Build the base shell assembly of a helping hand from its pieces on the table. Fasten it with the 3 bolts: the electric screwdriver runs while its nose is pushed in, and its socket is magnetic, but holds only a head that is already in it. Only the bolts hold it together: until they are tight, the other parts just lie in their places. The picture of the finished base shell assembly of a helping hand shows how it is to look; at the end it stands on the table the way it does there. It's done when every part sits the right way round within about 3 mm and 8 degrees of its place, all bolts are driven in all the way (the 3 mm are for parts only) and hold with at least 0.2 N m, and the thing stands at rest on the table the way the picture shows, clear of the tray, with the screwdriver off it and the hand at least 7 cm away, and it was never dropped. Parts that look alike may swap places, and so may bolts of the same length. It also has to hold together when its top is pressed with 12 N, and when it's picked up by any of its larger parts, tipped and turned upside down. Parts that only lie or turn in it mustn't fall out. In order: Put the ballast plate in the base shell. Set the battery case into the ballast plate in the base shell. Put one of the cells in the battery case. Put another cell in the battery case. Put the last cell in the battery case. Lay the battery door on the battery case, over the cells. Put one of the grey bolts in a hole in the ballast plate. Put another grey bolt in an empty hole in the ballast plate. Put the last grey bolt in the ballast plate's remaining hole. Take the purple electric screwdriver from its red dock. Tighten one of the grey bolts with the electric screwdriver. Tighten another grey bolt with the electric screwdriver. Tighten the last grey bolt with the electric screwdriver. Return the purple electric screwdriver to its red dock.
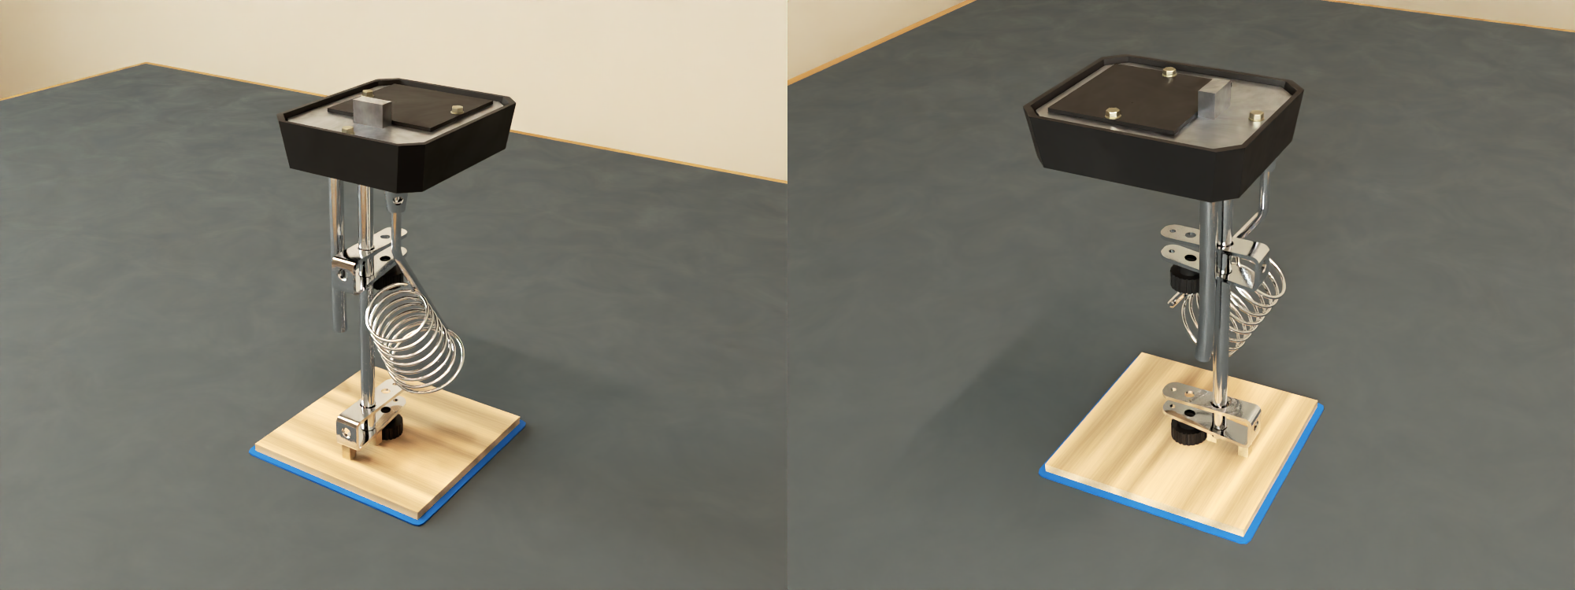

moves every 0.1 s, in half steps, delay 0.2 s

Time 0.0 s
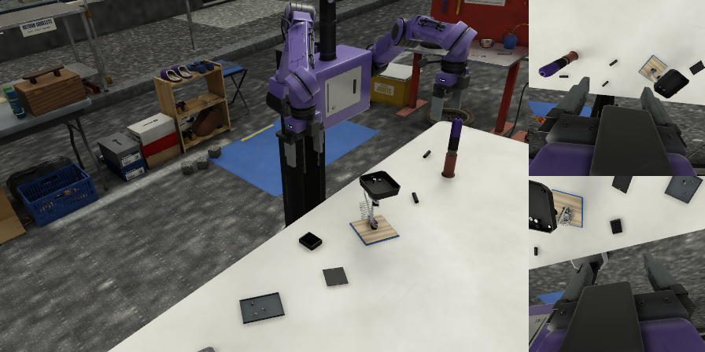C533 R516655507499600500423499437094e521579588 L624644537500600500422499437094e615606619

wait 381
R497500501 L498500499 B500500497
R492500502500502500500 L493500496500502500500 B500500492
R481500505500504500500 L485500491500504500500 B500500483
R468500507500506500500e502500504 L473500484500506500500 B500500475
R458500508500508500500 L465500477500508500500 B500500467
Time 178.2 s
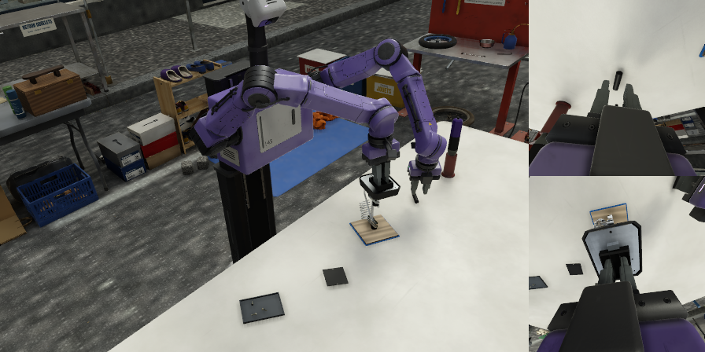C533 R571684509507600497596494528015e489601509 L615722546501597523400499507028e596616597

hold
R500508500502500504500
hold
hold
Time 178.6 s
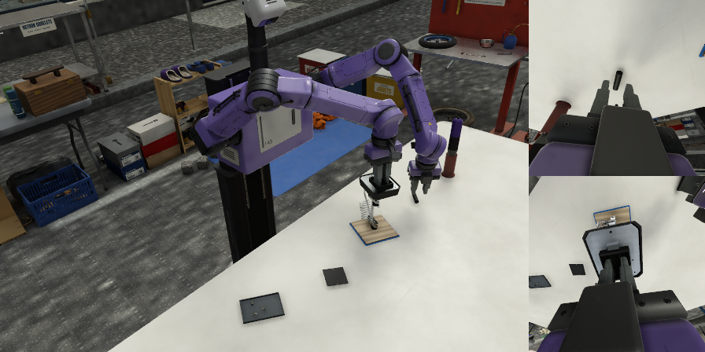C533 R571684509502600499596498528015e492603509 L615722546501597523400499507028e596616597

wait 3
R498504499
R498502499
R500496500
R500490500
R500484500
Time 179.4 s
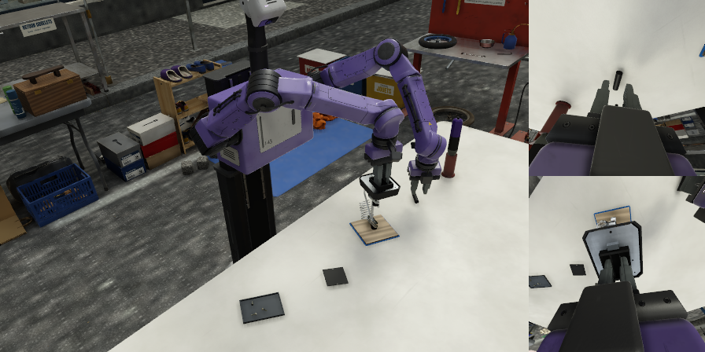C533 R571684509502600500596499528015e492603509 L615722546501597523400499507028e596616597

R499478502
R501478503
R502480501
R502486501
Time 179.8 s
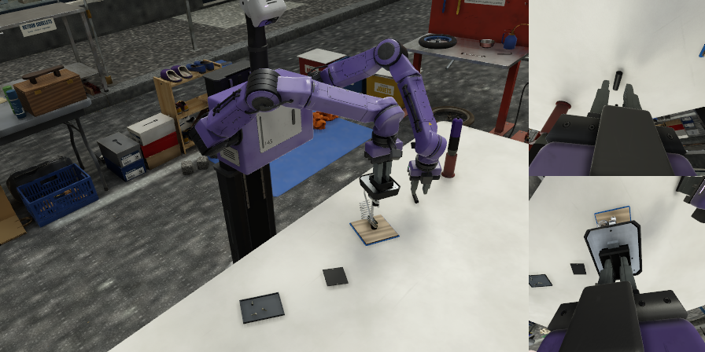C533 R571682509502600500596499528015e492603509 L615722546501597523400499507028e596616597

R500492500
hold
hold
hold
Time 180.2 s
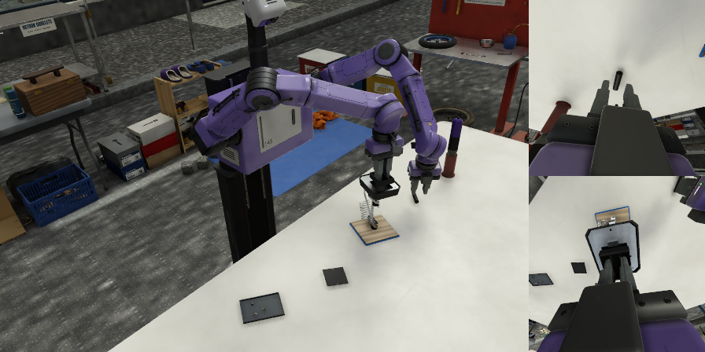C533 R572680509502600500596498528015e491602510 L615722546501597523400499507028e596616597

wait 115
R500500500499500502500
R499504497491500506500
R499508494486500510500
R499514494486500510500
R498514496487500508500
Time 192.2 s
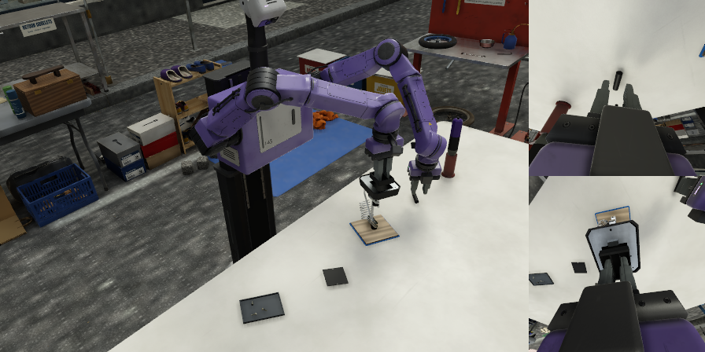C533 R572680509501600499596499528015e492602510 L615722546501597523400499507028e596616597

R498512499
R497510498
R498508499
R498508499
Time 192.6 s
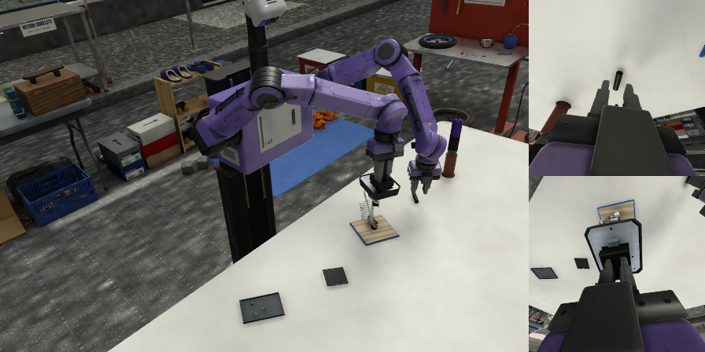C533 R571682509496600492596506528015e494603513 L615722546501597523400499507028e596616597

hold
R500506500
R502504501
R502502504
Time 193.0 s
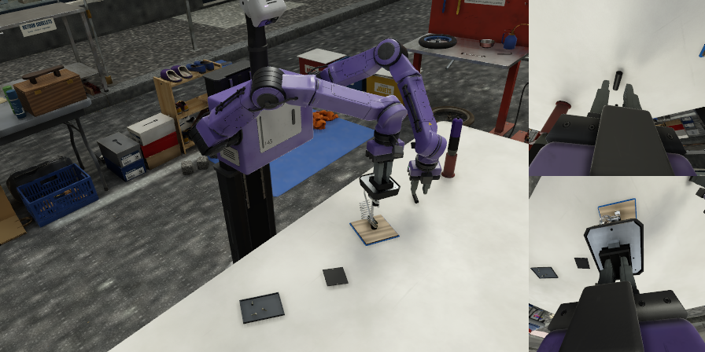C533 R571683508496600492596507528015e495603513 L615722546501597523400499507028e596616597

R504500505
R503498507
hold
R502498504
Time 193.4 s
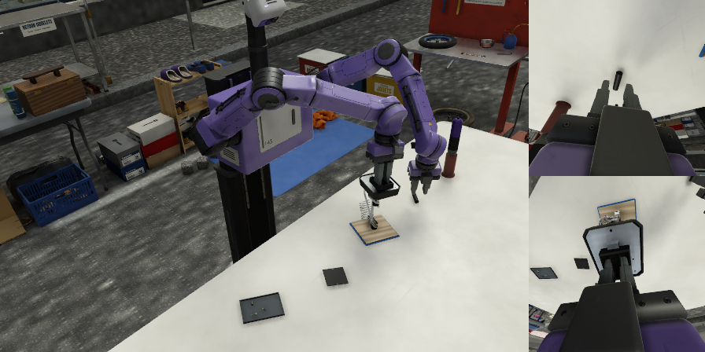C533 R572684509496600492596507528015e495604514 L615722546501597523400499507028e596616597

hold
hold
hold
hold
hold
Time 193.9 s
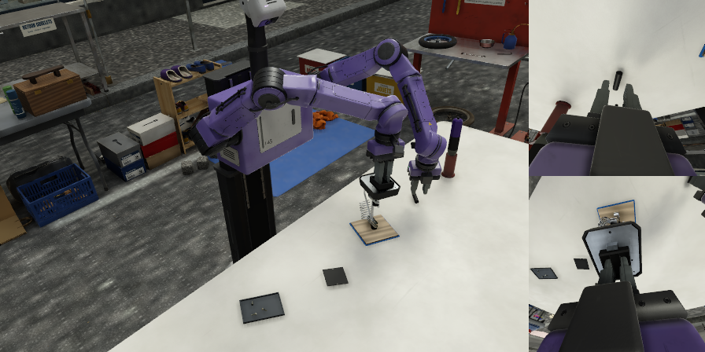C533 R572683509496600492596507528015e495604514 L615722546501597523400499507028e596616597

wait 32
R500502500501500498500
R499502502503500499500
R500504500504500498500
R500504500505500496500
R500504500505500496500
R497504501507500497500
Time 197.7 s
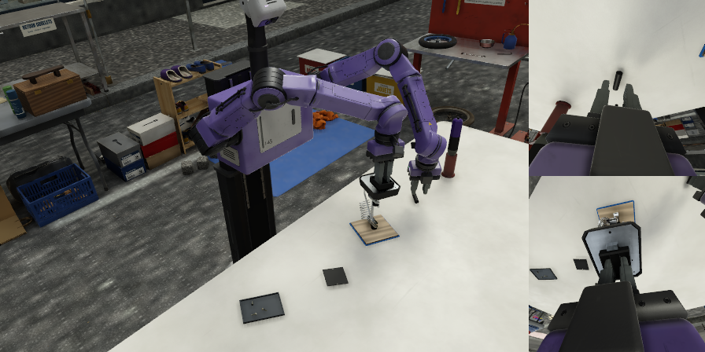C533 R572683509496600492596506528015e495604513 L615722546501597523400499507028e596616597

R497506501507500497500
R499508502508500496500
R498508499508500496500
R498508499508498496500
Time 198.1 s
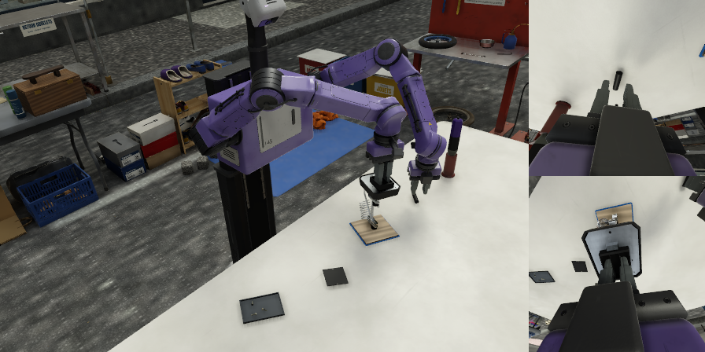C533 R572684509499600496596503528015e494604512 L615722546501597523400499507028e596616597

hold
hold
R500506500502500501500
hold
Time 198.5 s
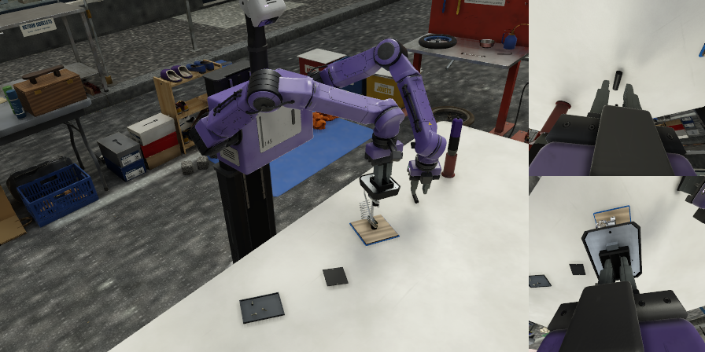C533 R572684509502600500596498528015e492603509 L615722546501597523400499507028e596616597

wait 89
R499504497
hold
hold
R499506497
hold
hold
hold
hold
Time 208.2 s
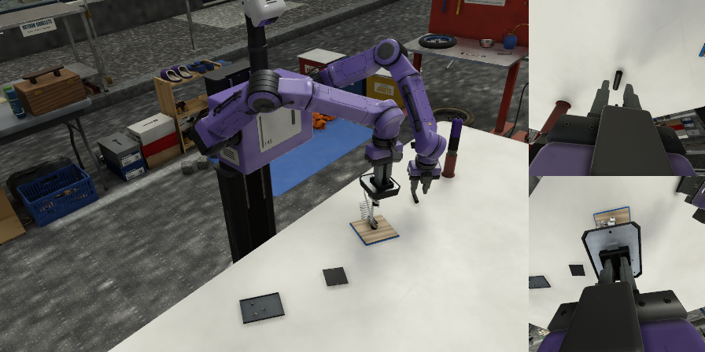C533 R572684509502600501596498528015e492604509 L615722546501597523400499507028e596616597

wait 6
R497506498
hold
hold
R498506499
hold
hold
R500498500
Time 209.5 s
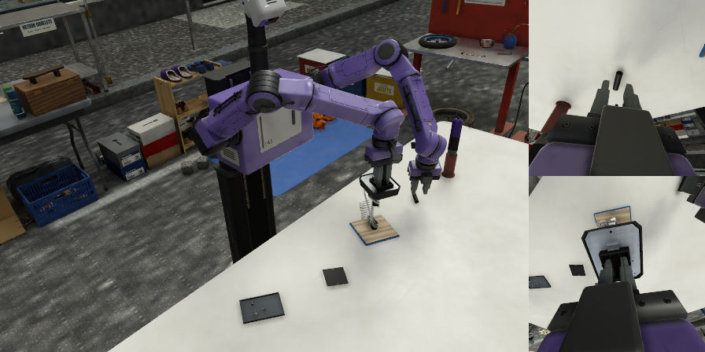C533 R572685509501600500596499528015e492604509 L615722546501597523400499507028e596616597

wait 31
R500500500
R500502500
R501504498
R500508500
R498512499
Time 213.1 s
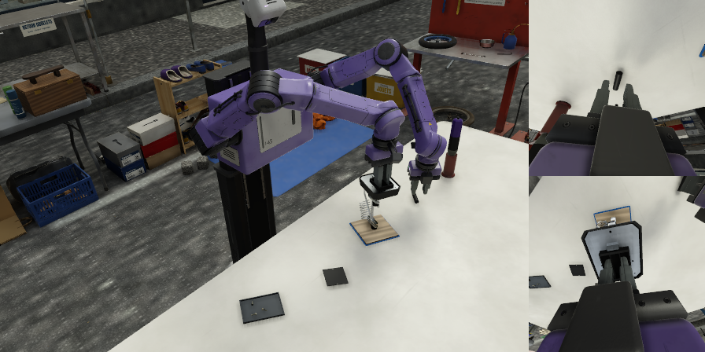C533 R572685509501600500596499528015e492604509 L615722546501597523400499507028e596616597

R498514499
R498514499
R500512500
R500510500
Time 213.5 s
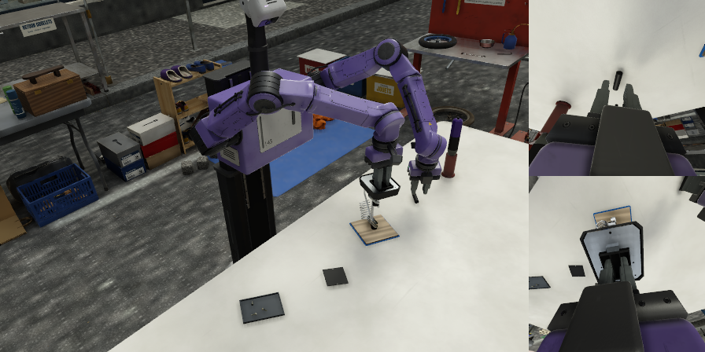C533 R572687509501600500596499528015e493604509 L615722546501597523400499507028e596616597

hold
R501506498
R501506498
R501508498
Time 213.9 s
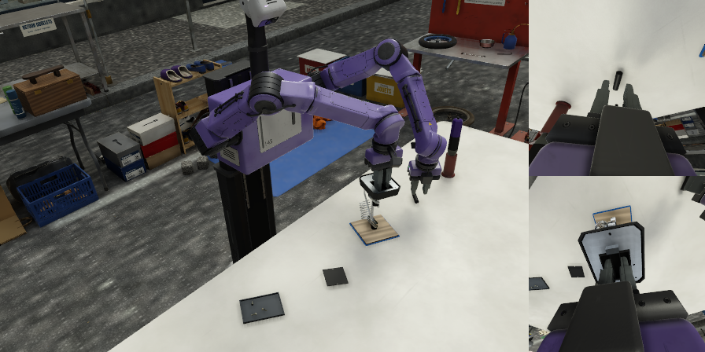C533 R572688509501600500596499528015e493605509 L615722546501597523400499507028e596616597

hold
R500506500
hold
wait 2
R500498500
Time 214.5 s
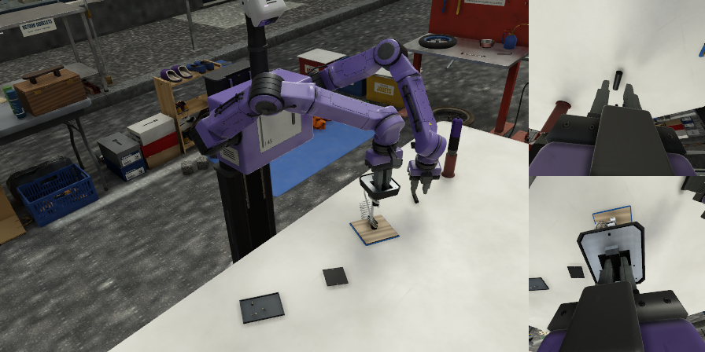C533 R572689509501600500596499528015e494605508 L615722546501597523400499507028e596616597

hold
hold
R500500500
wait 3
R500500500500500500515
R501500498500500500504
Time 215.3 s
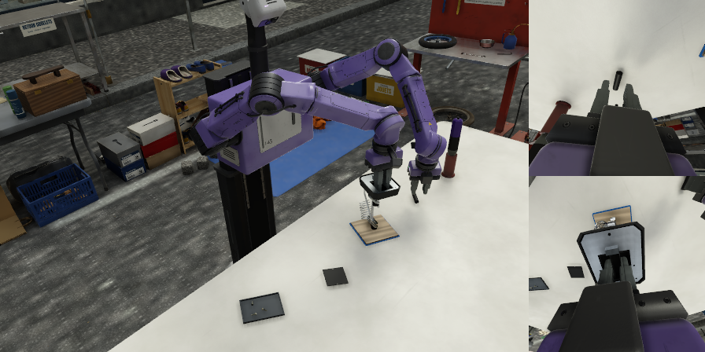C533 R572689509501600500596499528015e493605508 L615722546501597523400499507028e596616597

hold
hold
hold
hold
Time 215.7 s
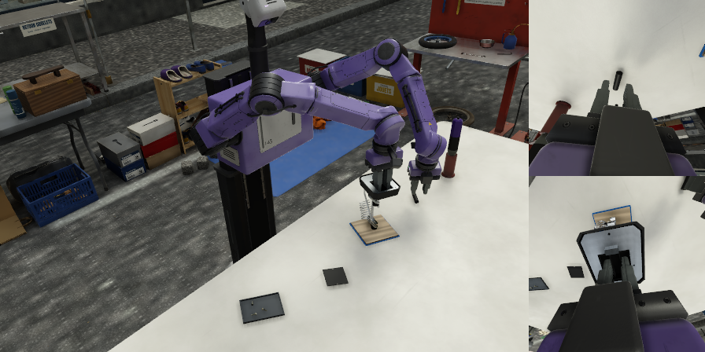C533 R572689509501600500596499528019e494605508 L615722546501597523400499507028e596616597

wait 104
R499492502 L499508502
R496472502 L498524506
R496446502500498500500 L499540509
R496418499500492500500 L499548512
R488402492500484500509 L499544512
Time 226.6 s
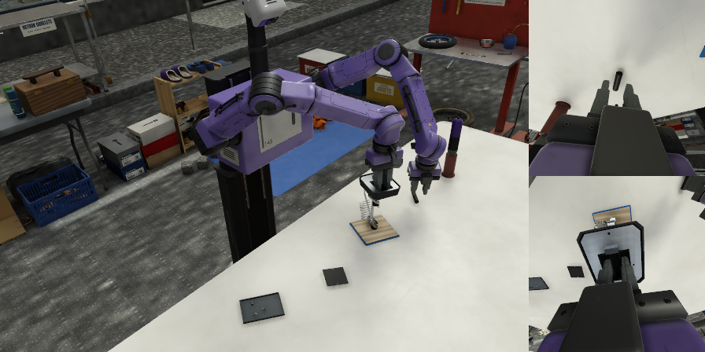C533 R572688509501600500596499528019e493605509 L615723546501597523400499507028e596617596

R474398475500472500500 L499538512
R454420454500462500509 L500526507
R435464432500452500500 L498516503500502500500
R421514417500444500509 L497508501500502500481
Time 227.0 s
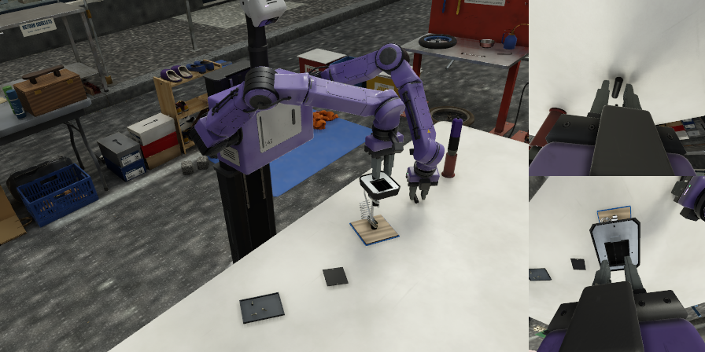C533 R571675508501600500594499534028e489601509 L615730548501597523400499507028e597620595

R417552412502438501500 L498502499
R419572413502434501510
R421580417499432502500
R421582420499430502510
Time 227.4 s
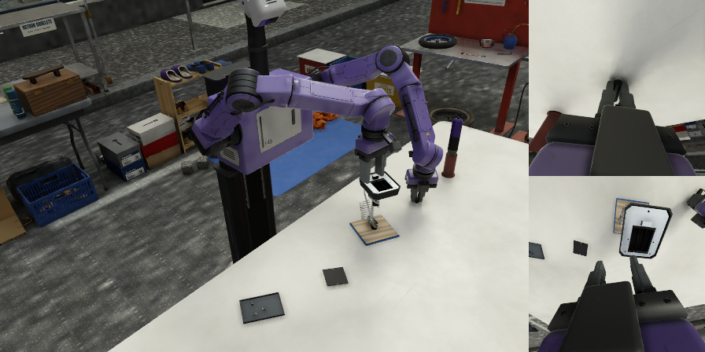C533 R560672496502600501581498558046e479599499 L615732549501597523400499508013e597621594

R420582419500430500500
R420584419500430500506
R421588420500430500500
R427596426500432500500
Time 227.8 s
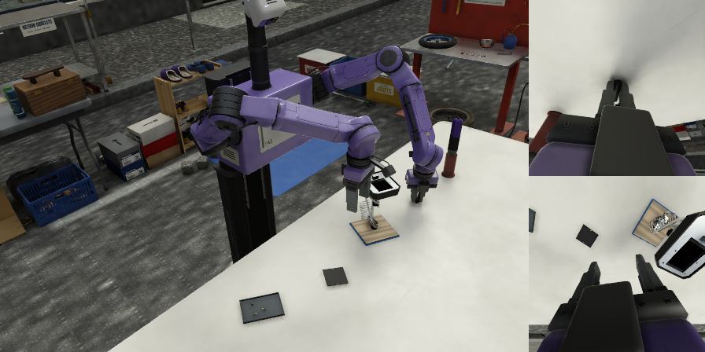C533 R549685484501600501555498584066e469605487 L615732549501597523400499508013e597621595

R435602429500436500500e448574445
R446606441500442500500
R458608455500450500500
R470604473497458501500
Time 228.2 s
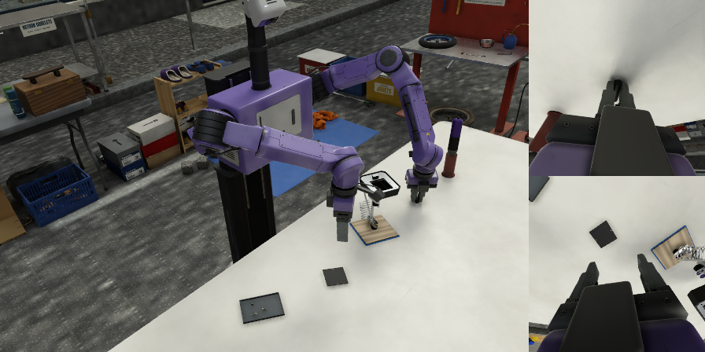C533 R537699472501600502522498598072e459614478 L615732549501597523400499508013e597621595

R482596488498468499500
R491584496498476499500
R496570499
R497552498500492500500
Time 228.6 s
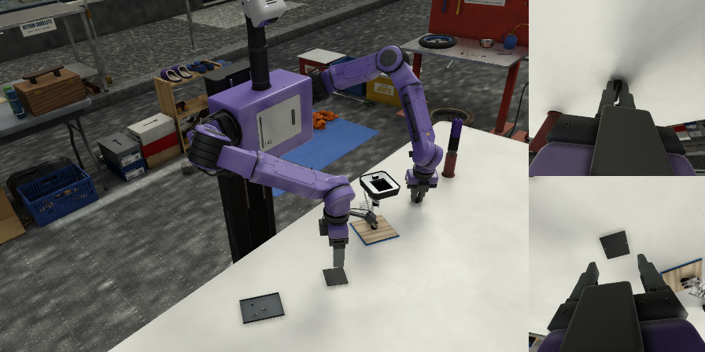C533 R532715466500600502497498600072e456624473 L615732549501597523400499508013e597621595

hold
hold
hold
hold
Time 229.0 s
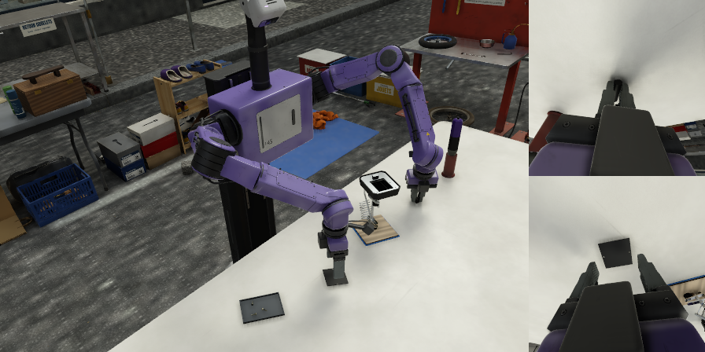C533 R531724465500600502491498600072e458629471 L615732549501597523400499508013e597621595

hold
hold
R500500500
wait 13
L500496500
L500476500
L500452500499504502500
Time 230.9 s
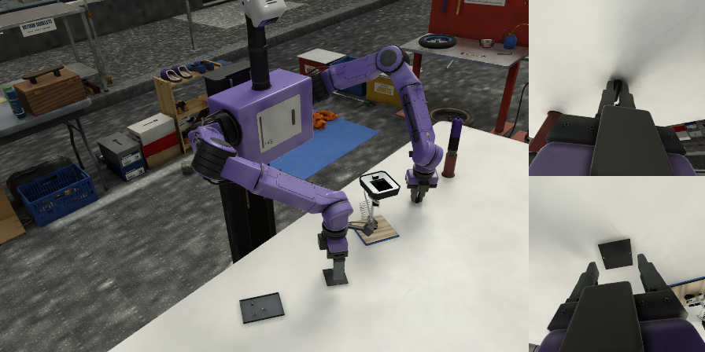C533 R531725465501600502491499600072e458629471 L615732549501597523400499508013e597621595

L501422503498520506500e500462543
L501398503497540512500
L497380501494564520500
L493370495490582525500
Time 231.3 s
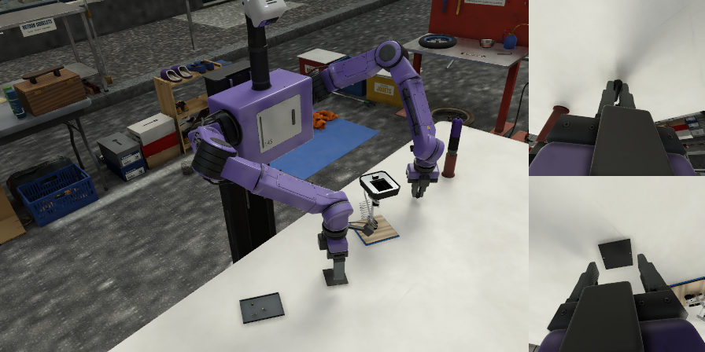C533 R531725465501600502491498600072e458629471 L615725549501598522401498512013e597618597

L484364484488598528500e506478579
Re497506498 L472362474486610527500
L459368465484618528500
L447378457482620526500
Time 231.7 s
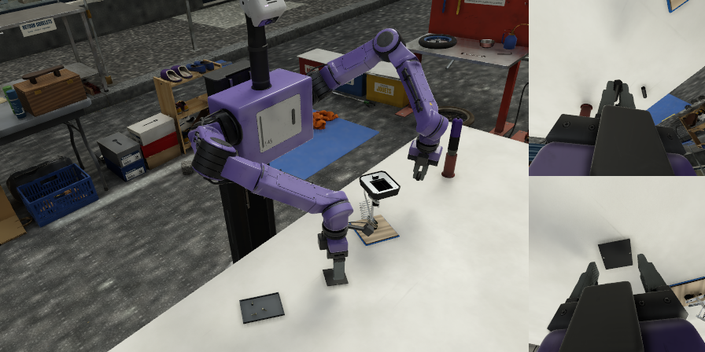C533 R531725465500600502491498600072e458629471 L614705548497599517416488552013e598612609

L433396449480622525500
L423412443480622523500e504508501
L414426434478622521500
L410434426476622518500
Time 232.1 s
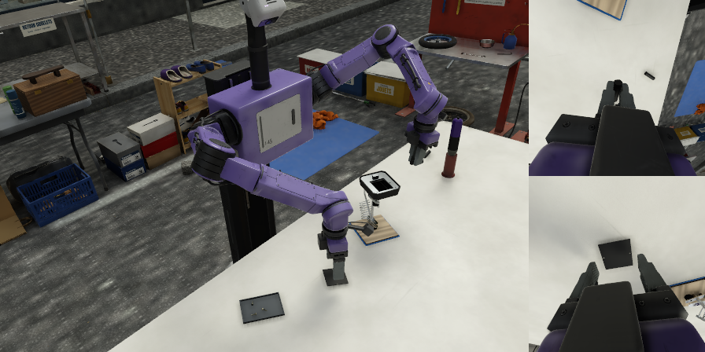C533 R531725465500600502491499600072e458629471 L606687541492599510465487593013e598611616

L405440423474622516500
L401444421471620514500e503518456
L394448421469618513500
L391452418469614510500
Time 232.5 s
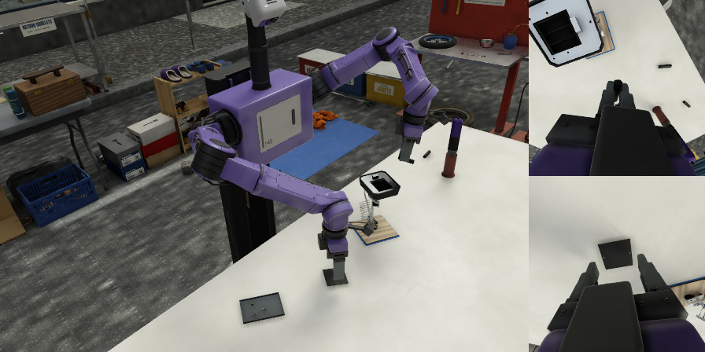C533 R531725465500600502491499600072e458630471 L592677531487599505529499596013e598612612

L394462418471604507500
L401476421475590505500
L423506435478572504500
L445530453483554503500
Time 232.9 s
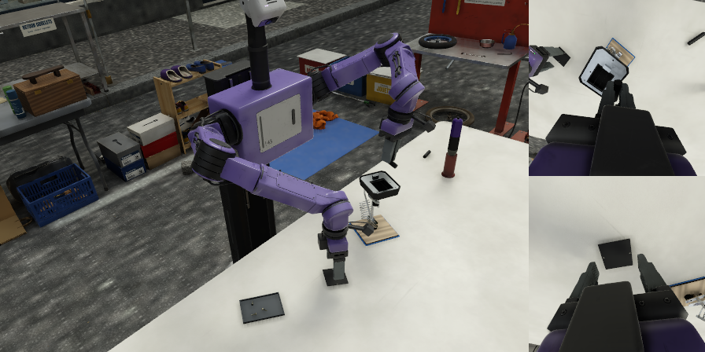C533 R531725465500600501491499600072e458629471 L577669518483599498577514562013e598615604

L470546473488536504500e510540475
L486546485492524502500
L495534494
hold
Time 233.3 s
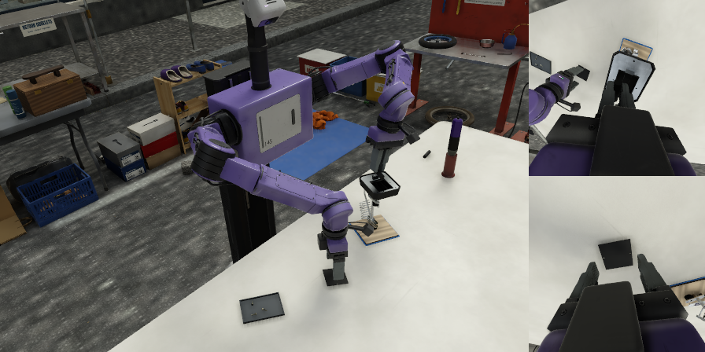C533 R531725465501600502491499600072e458629471 L568673511480598495591520536013e597618596

hold
hold
hold
hold
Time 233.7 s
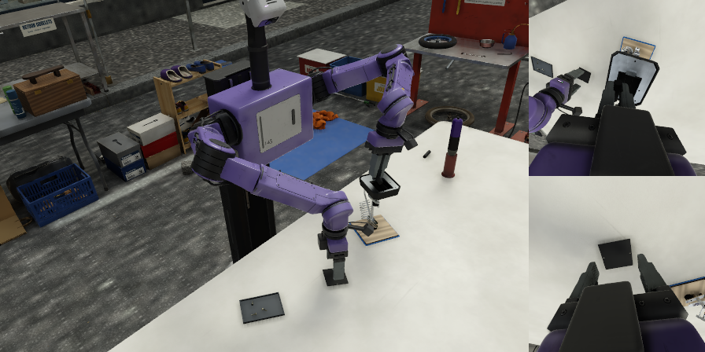C533 R531725465501600502491499600072e458630471 L568676511480598494592521532013e598621596

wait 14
L500502500
L502506501
L502512501499500497500
L502516501
L502518501
L499516502
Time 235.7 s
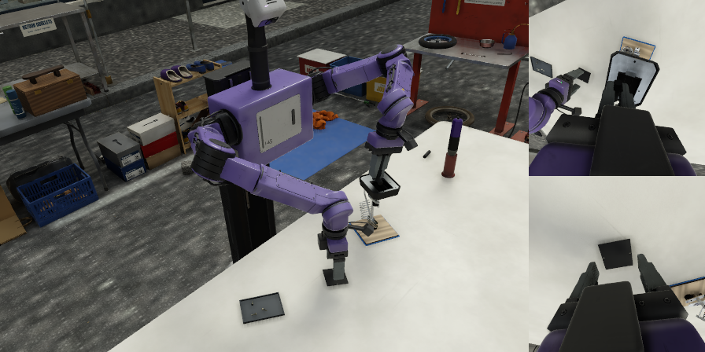C533 R531725465501600502491499600072e458630471 L568677511480598494592521532013e598622596

L499516502
L500516500
L502516501
L502514501
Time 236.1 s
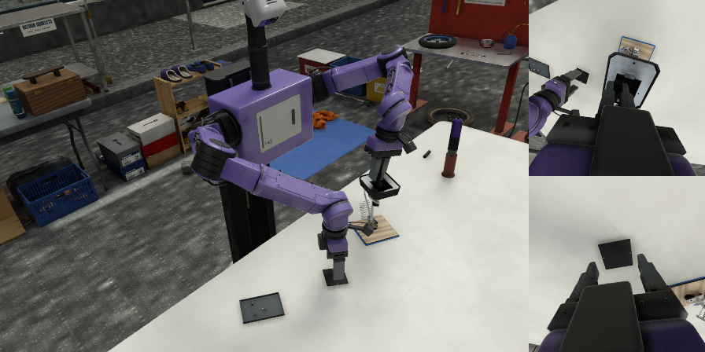C533 R531725465501600502491499600072e458630471 L568680511481598494593520532013e599622596

L500514500
L500512500
L498512499
L501510498
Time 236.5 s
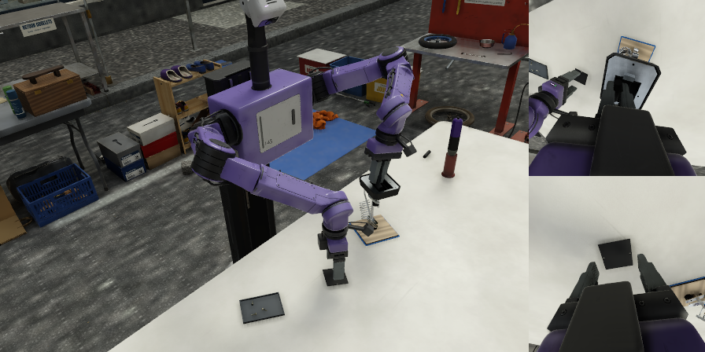C533 R531725465501600502491499600072e458630471 L568682511481598494593520532013e599623596

L502508497
L502508497
L501506496
L502506497
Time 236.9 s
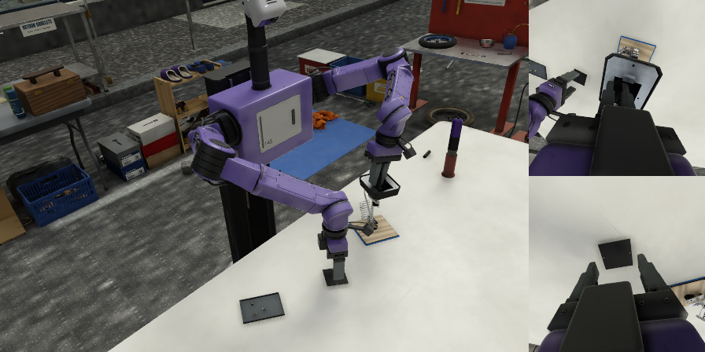C533 R531725465501600502491499600072e458630471 L568684511481598494593520532013e599624595

L502504497
L501504498
L499504497
L501504498
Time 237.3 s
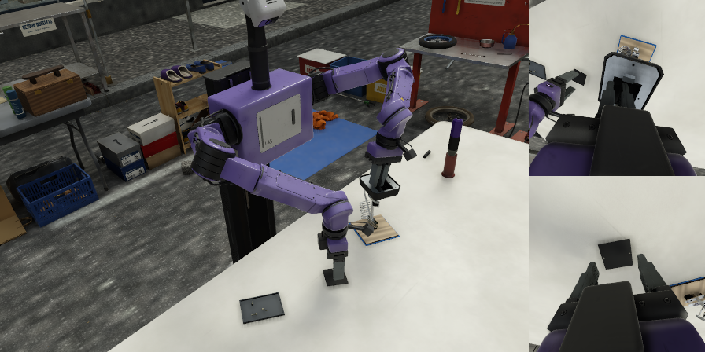C533 R531724465501600501491499600072e458630471 L568685510481598494593520532013e599625595

L502506497
L501506498
hold
L501508498
